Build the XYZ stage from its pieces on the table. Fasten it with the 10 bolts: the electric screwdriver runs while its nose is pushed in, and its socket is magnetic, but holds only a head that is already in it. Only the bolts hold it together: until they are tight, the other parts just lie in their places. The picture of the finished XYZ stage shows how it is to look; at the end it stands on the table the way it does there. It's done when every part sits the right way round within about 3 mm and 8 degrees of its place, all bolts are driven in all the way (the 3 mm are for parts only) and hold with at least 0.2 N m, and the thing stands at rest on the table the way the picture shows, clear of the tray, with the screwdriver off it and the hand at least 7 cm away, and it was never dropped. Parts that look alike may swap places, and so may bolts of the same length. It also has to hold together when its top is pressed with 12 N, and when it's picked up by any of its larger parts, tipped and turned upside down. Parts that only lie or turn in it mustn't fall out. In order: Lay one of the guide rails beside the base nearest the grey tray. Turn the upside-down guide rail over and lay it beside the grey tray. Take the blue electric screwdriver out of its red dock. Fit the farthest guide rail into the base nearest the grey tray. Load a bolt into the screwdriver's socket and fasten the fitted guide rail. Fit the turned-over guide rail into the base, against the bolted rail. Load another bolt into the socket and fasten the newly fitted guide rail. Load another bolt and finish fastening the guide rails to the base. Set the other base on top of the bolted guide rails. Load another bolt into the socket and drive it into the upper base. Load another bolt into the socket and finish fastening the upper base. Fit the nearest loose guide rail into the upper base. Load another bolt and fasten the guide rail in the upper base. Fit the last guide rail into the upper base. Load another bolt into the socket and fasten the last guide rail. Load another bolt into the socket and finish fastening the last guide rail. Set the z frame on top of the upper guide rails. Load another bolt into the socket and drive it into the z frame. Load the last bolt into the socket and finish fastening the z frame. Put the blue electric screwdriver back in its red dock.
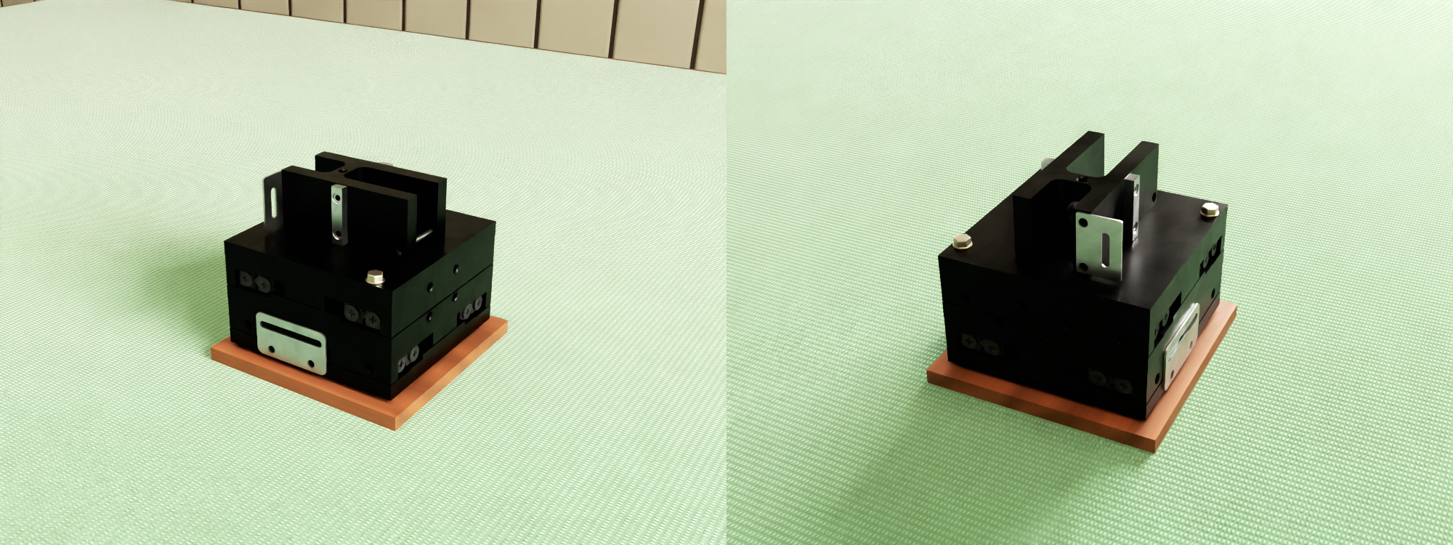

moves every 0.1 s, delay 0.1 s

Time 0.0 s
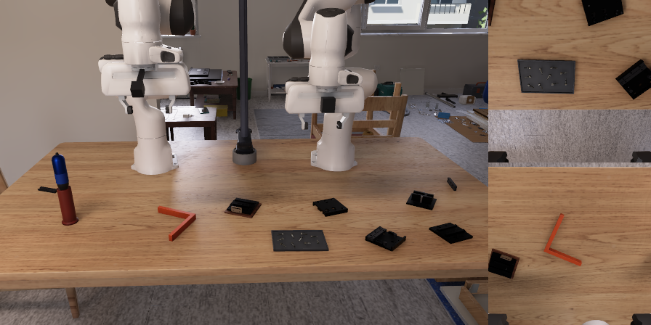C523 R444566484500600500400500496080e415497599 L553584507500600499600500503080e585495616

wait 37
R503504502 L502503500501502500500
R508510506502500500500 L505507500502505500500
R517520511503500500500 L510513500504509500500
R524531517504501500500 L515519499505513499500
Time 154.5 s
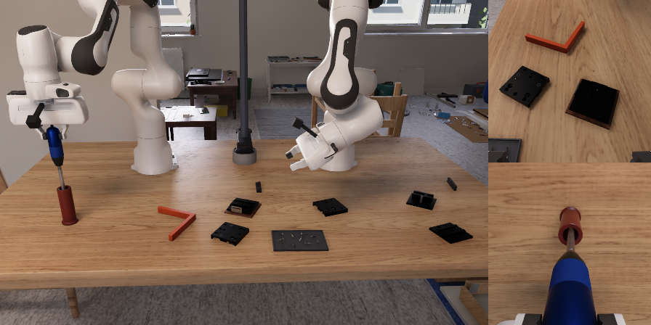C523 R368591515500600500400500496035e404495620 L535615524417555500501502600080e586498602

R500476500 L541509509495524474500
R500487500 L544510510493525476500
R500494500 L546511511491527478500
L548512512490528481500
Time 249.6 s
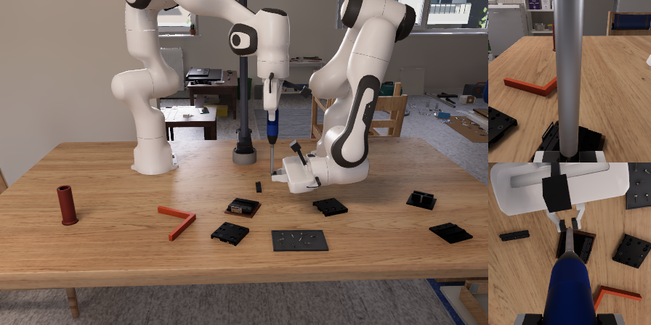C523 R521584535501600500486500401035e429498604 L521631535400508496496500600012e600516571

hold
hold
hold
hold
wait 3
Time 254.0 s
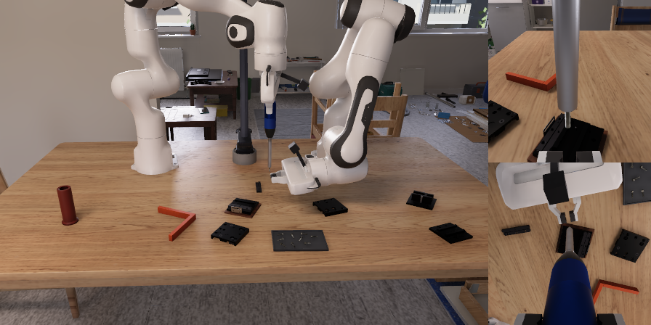C523 R518579534502600500486500401035e427497606 L521633535401512493493500600001e600516571

R465534489502500500500 L494506503502489486500
R463537488 L495507505502488485500
R467535490501500500500 L495506507503488484500
R473529491 L496507509504488485500
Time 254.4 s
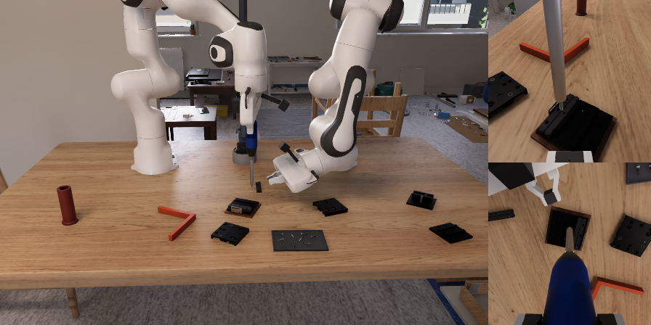C523 R504594529502600502487503401035e424497606 L519636536408532478477500597000e593510577

R483522495501500500500 L497506509504490487500
R492515498 L498504508503492490500
R498509499 L499502505502495494500
R500504500 L499501503
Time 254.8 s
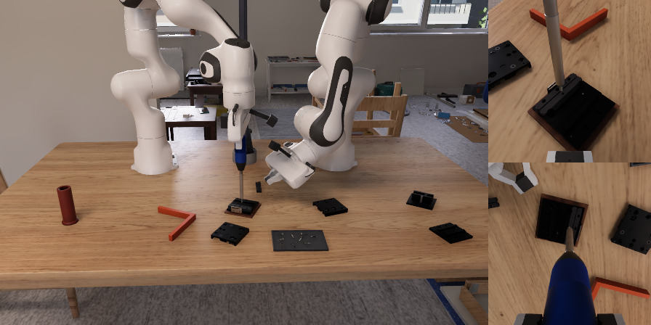C523 R498603527502600504487504401035e425497604 L518638540418548467463500593000e586506584

hold
L500500500
hold
R499499500
hold
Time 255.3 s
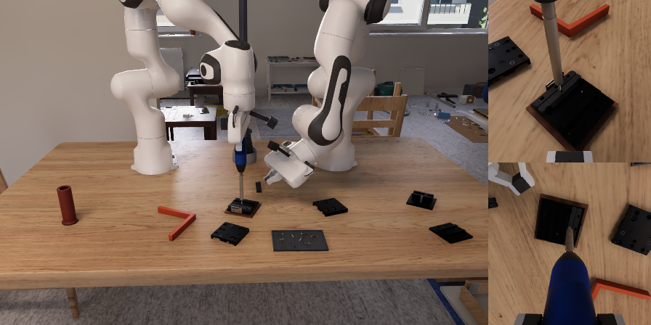C523 R498604527502600503487504401035e425497603 L517638540419549467463500593000e585505585

hold
hold
hold
hold
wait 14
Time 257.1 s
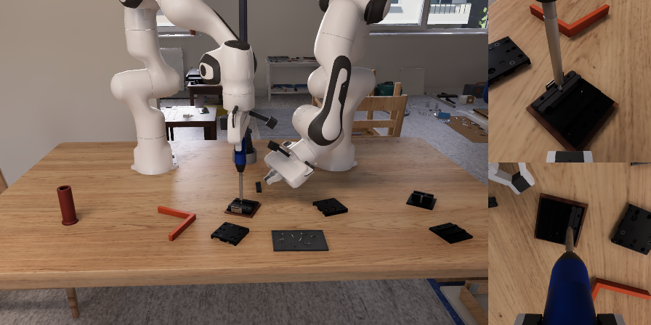C523 R497604527502600503487504401035e425497603 L517638540419549467463500593000e585505585

hold
hold
hold
hold
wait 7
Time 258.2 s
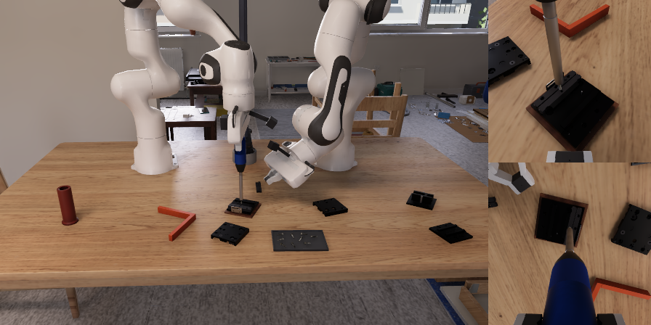C523 R497604527502600503487504401035e425497603 L517638540419549467463500593000e585505585

hold
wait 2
R500500501
R498501501
R498502501
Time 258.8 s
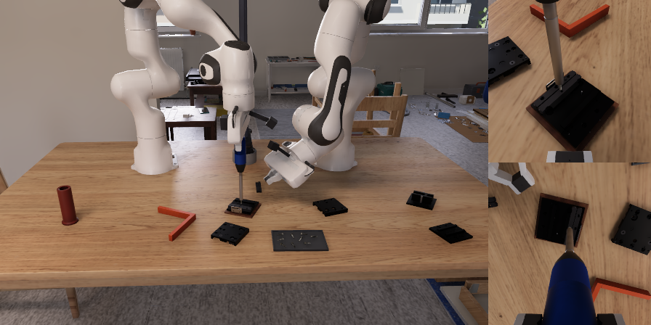C523 R497604527502600503487504401035e425497603 L517638540419549467463500593000e585505585

R498503500
R500503500
R500502500
R500501500
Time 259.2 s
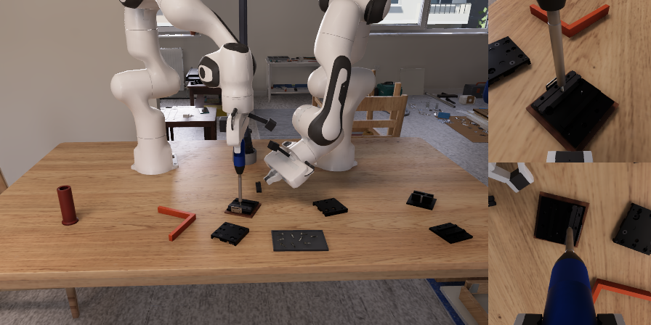C523 R497606528502600504487504401035e425497603 L517638540419549467463500593000e585505585

R499501500
R499502500
R499502499
R500502499
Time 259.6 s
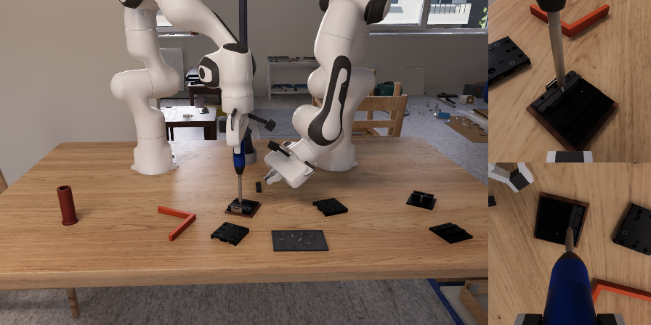C523 R497606528502600504487504401035e425497603 L517638540419549467463500593000e585505585

R501502499
hold
R502502501
R501502502
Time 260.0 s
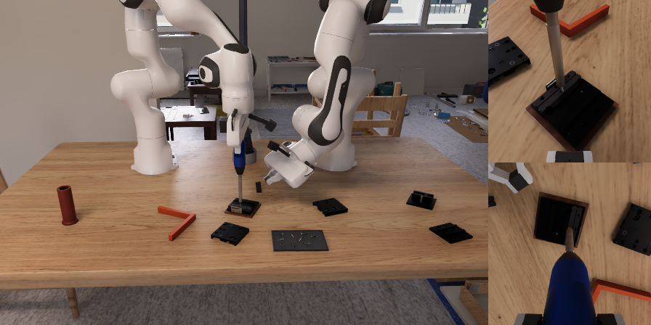C523 R497606527502600504487504401035e425498602 L517638540419549467463500593000e585505585

hold
R499502502
R498502501
hold
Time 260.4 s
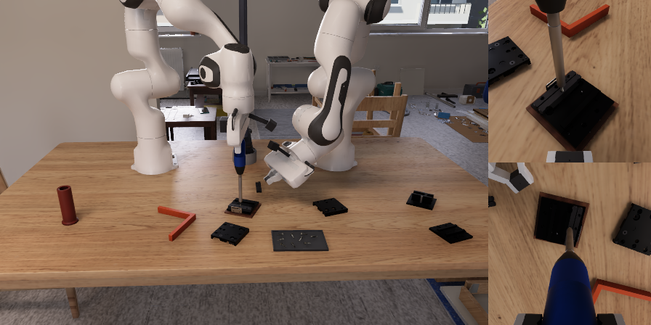C523 R497606528502600503487503401035e425497603 L517638540419549467463500593000e585505585

R498502500
R499503500
R500503499
R501504500
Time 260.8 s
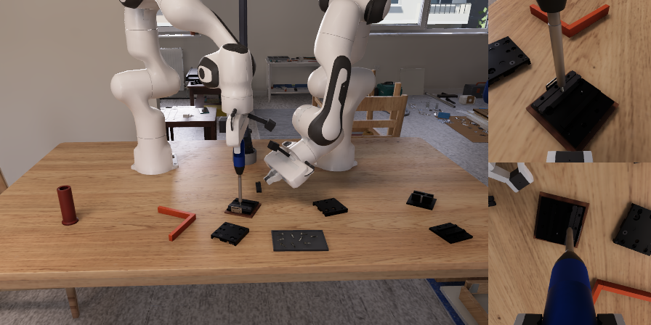C523 R496606528502600504487504401035e425497603 L517638540419549467463500593000e585505585

hold
R500505500
hold
hold
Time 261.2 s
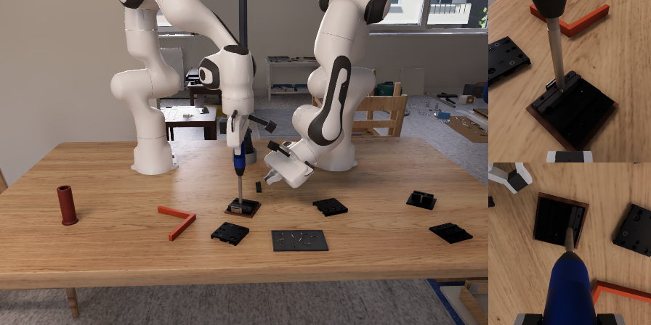C523 R497608527502600504487504401035e425498602 L517638540419549467463500593000e585505585

hold
hold
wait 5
R500501500
R500504500
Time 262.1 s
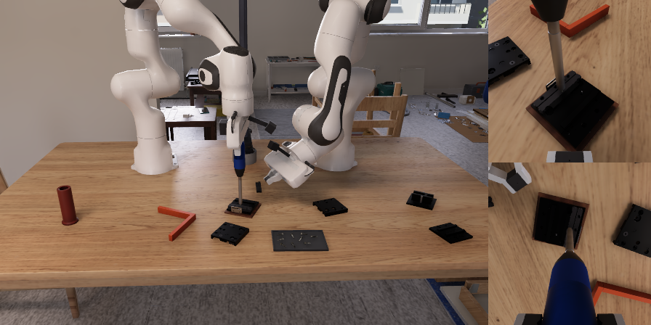C523 R497608527502600503487504401035e426498602 L517638540419549467463500593000e585505585

R500507500
R500507500
hold
R499504501
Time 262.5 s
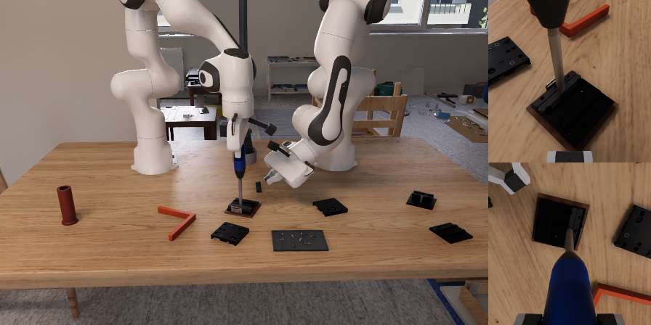C523 R497609527502600504487504401035e426498601 L517638540419549467463500593000e585505585

hold
R499505501
hold
hold
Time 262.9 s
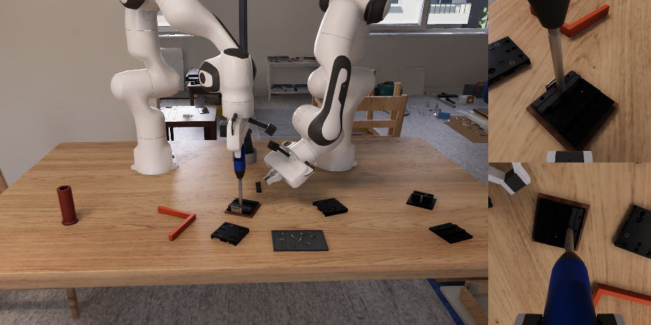C523 R497609527502600504487504401035e426498601 L517638540419549467463500593000e585505585

hold
hold
hold
R499505500
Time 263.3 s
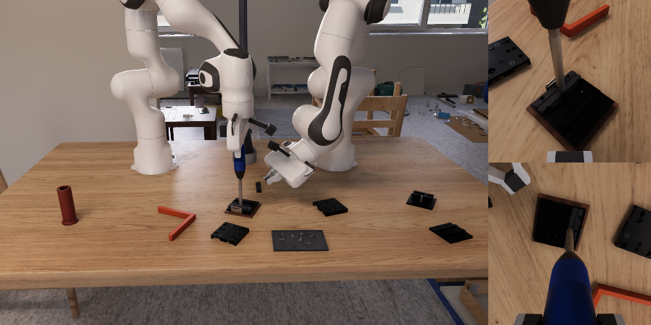C523 R497609527502600504487504401035e426498601 L517638540419549467463500593000e585505585

R499506500
hold
R499506501
hold
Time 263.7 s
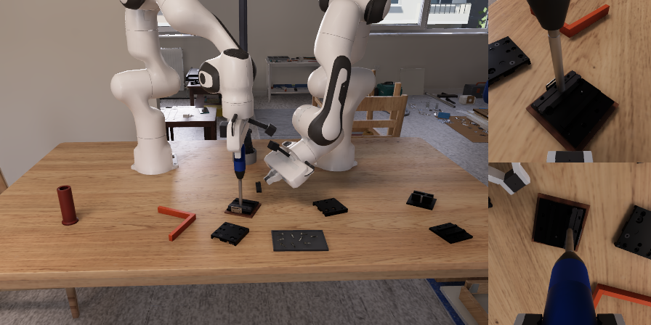C523 R497609527502600504487504401035e426498601 L517638540419549467463500593000e585505585

hold
hold
hold
R499506500
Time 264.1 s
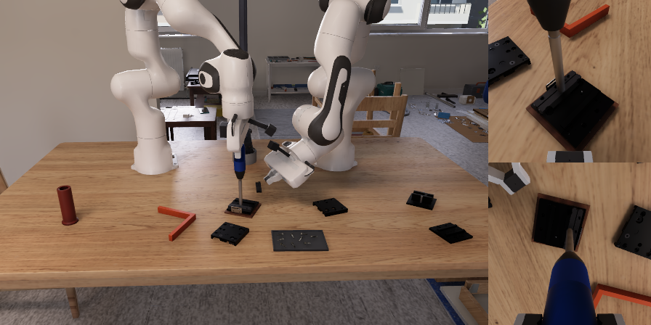C523 R497610527502600504487504401035e426498601 L517638540419549467463500593000e585505585

hold
R499506501
R499506501
hold
